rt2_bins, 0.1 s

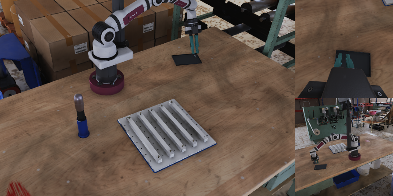R 70 509 59, 48 -14 -87, -37 -93 -5, 12. Camera 1101 -553 968, -61 45 -65, 57 82 3

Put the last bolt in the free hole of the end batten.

0 121 134 123 132 127 131 217
